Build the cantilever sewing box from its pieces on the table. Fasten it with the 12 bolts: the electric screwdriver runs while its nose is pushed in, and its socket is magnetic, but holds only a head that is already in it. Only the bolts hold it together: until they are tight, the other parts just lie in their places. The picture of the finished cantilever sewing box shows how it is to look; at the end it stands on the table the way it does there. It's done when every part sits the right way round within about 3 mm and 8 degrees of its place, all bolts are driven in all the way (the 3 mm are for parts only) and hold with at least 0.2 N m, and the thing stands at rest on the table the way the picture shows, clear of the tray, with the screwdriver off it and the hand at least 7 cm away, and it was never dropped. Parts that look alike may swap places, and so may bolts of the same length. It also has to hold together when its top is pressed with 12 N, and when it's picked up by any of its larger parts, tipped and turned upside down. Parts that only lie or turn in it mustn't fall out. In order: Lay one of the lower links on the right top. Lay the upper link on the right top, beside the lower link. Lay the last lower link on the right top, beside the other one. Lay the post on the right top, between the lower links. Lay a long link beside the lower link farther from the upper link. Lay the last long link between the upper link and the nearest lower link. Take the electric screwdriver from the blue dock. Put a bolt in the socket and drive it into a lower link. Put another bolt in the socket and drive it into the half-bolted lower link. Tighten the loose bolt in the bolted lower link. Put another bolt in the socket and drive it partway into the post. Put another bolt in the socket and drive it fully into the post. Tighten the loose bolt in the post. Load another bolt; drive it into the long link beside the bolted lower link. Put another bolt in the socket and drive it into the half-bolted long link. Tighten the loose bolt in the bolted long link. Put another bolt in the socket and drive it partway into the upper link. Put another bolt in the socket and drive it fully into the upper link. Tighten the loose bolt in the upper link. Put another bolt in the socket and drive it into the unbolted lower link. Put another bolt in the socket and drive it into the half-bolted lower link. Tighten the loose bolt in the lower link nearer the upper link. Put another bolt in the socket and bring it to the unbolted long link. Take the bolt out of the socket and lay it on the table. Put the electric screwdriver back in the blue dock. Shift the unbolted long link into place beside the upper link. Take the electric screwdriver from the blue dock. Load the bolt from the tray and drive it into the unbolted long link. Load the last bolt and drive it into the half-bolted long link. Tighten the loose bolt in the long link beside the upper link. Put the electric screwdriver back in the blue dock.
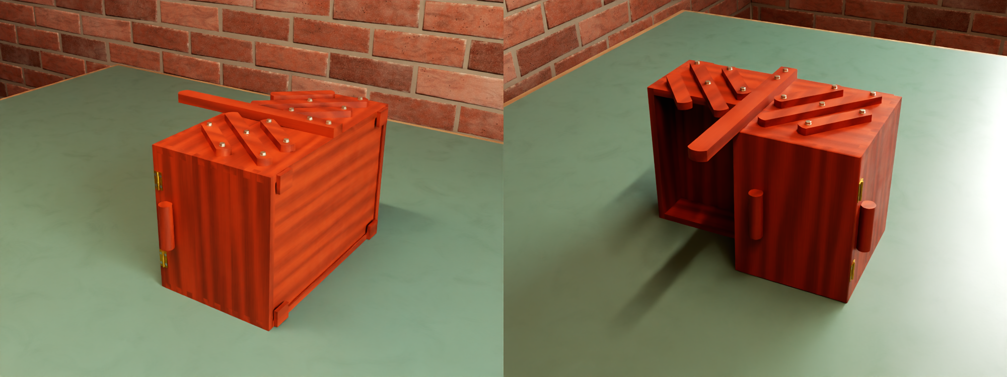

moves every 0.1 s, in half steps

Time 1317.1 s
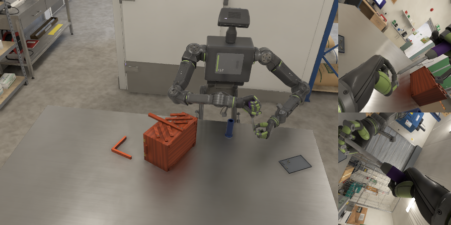C537 R619759602563508423577486562000t535563603i520537569m506536569r491533564l478538555e513776667 L618804619401509492492493599000t518459605i519447607m507455563r490457556l478458551e709790707

L496492501
L496492501
hold
Rm499508491 L497494503
hold
Ri502507488
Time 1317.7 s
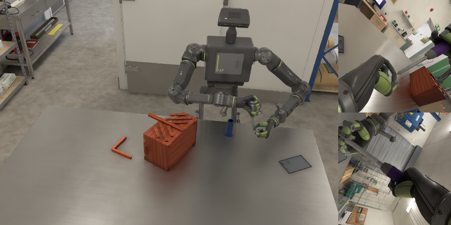C537 R619759602563509423577486562000t535563603i520537569m505536569r491533564l478538555e512776667 L618803619401509492491493599000t517459605i519447607m507455563r490457556l478458551e709789706

Rm500508491
hold
Rl500500499
hold
hold
hold
hold
Rl500500501
Rm501508491
hold
hold
hold
Ri501507489
hold
hold
hold
hold
Rm500508491
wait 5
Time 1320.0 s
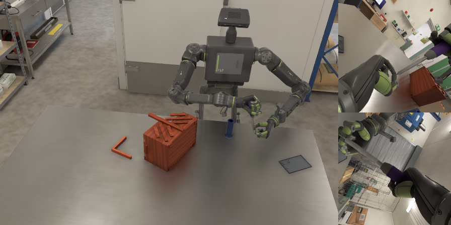C537 R619759602563509423577486562000t535563603i520537569m506536568r491533564l478538555e512776667 L618803619401509492491493599000t517459605i519447607m507455563r490457556l478458551e709789706

Li502510493
Rm499508490
hold
hold
hold
hold
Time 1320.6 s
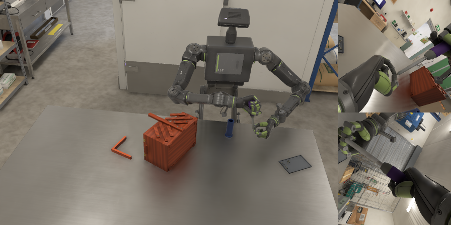C537 R619759602563509423577486562000t535563603i520537569m505536568r491533564l478538555e513776667 L618803619401509492491493599000t517459605i520447607m507455563r490457556l478458551e709789706

Rm500508491
hold
Lt503490494
hold
Rm501508491r500510489
hold
hold
hold
Ri501507488
hold
hold
Rm500508491
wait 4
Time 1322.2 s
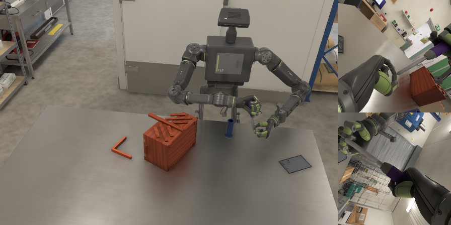C537 R619759602563508423577486562000t535563603i520537569m506536568r491533564l478538555e513776667 L618803619401509492491493599000t518459605i520447607m507455563r490457556l478458551e709789706

Li501509494
hold
Lt503489493
Rm499508491r499510489
L497494503
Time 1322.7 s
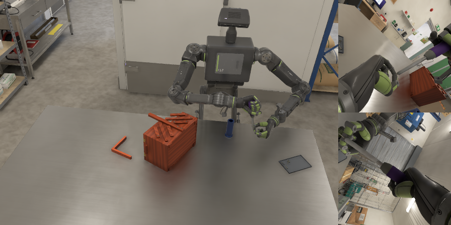C537 R619759602563508423577486562000t535563603i520537569m506536568r491533564l478538555e513776667 L618803619401509492491493599000t519459605i519447606m507455563r490457556l478458551e709789706

L497492503
L496490501
Ri501508489m500508491 L496490501
L494492502
L495492504i502509495
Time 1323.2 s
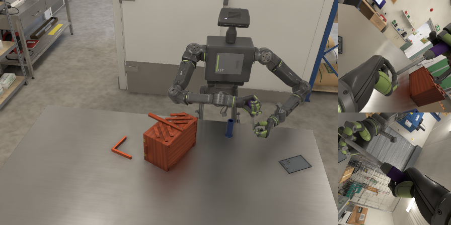C537 R619759602563509423577486562000t535563603i520537569m505536568r491533564l478538555e512776667 L617802619401509492492493599000t519459605i519447606m507455563r490457556l478458551e710788705

L497490503t502488493i502510495
L496490501
L496490501
Rm501508491 L497490500t503488492
Lt503487491i502511494
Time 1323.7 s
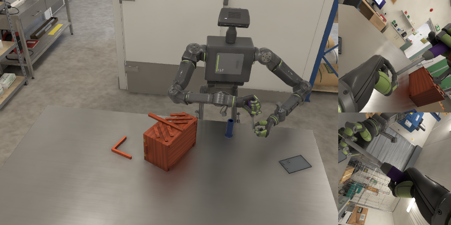C537 R619758602563509423577486562000t535563603i520537569m505536568r491533564l478538555e512775667 L617800619401509492491493599000t518459606i519447607m507455563r490457556l478458551e710787704

hold
hold
Li502511493
L497494503
Rm500508491 L498496504
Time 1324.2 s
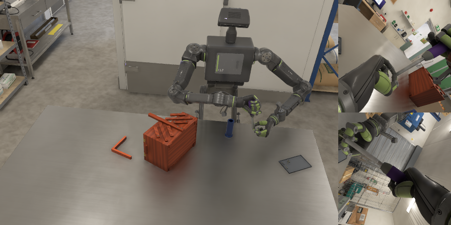C537 R619758602563509423577486562000t535563603i520537569m506536568r491533564l478538555e512775667 L617800619401509492491493599000t517459606i519447607m507455563r490457556l478458551e710787704

L500502503
L500506503
L501506502
L501504502
hold
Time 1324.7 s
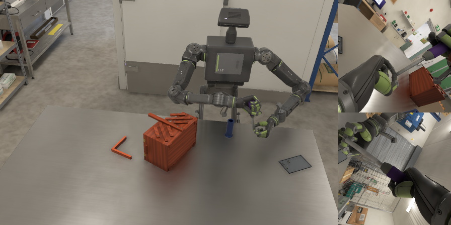C537 R619759602563509423577486562000t535563603i520537569m506536568r491533564l478538555e513776667 L617802619401509492491493599000t518459606i519447607m507455563r490457556l478458551e710789705

L500502503
hold
Lt503486491
hold
hold
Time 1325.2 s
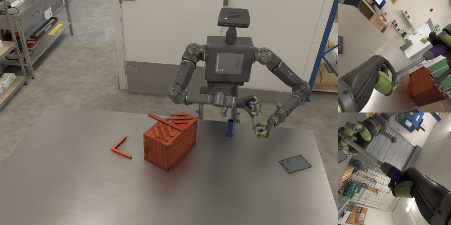C537 R619759602563508423577486562000t535563603i520537569m506536568r491533564l478538555e513776667 L617802619401509492491493599000t518459606i519447607m507455563r490457556l478458551e709789706

hold
hold
hold
hold
hold
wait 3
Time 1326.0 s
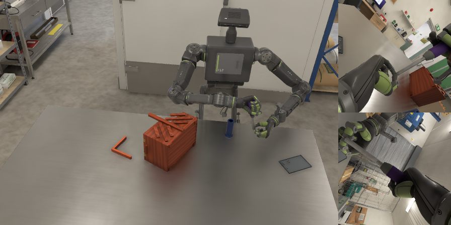C537 R619759602563508423577486562000t535563603i520537569m506536568r491533564l478538555e513776667 L617802619401509492492493599000t519459606i519447607m507455563r490457556l478458551e710789706

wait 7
Rm499508491
Ri502507488
hold
Rm500508491
hold
hold
hold
Lt501486490
hold
hold
Ri501507489
hold
hold
hold
hold
hold
Rm501508491
L498498501
hold
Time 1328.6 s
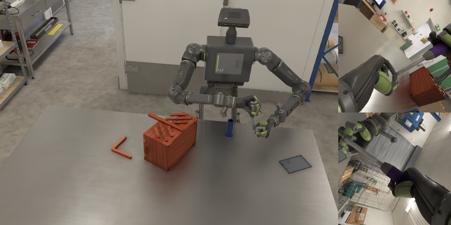C537 R619759602563508423577486562000t535563603i520537569m506536568r491533564l478538555e513776667 L617802619401509492492493599000t519459606i519447607m507455563r490457556l478458551e710789706

hold
Rm500508491
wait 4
Lt500486490
Ri500508489
hold
hold
Rm499508491
Rt499503498
Ri501507489 Li502511494
Rt499503497m500508491r500510488
Rt499504497
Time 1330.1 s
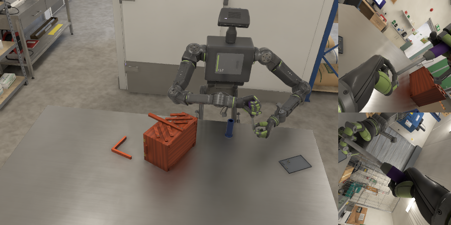C537 R619759602563508423577486562000t535564602i519537569m505536568r491533564l478538555e513776667 L617802619401509492491493599000t519459606i520447608m507455563r490457556l478458551e709789705

hold
Ri502507489
hold
Rt499502499
Rt499501500
hold
hold
hold
hold
Rr499510489
Rm501508491
hold
Ri501507489
Rm500508491
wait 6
Lt502486489
hold
hold
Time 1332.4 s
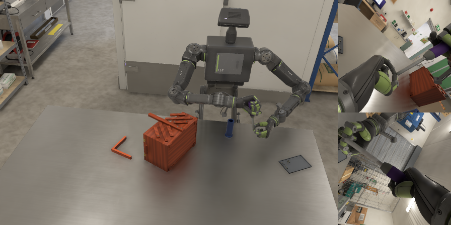C537 R619759602563508423577486562000t535563603i520537569m506536568r491533564l478538555e513776667 L617802619401509492491493599000t518459606i520447608m507455563r490457556l478458551e709789706

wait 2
Rm499508491
Ri500508489
Lt501487490i501510494
L497496503t500494496i500505498
Rm500508491 Lt500501500i500499500
Rt499503499 Lt500503500i500497500
Lt500505500i500495500
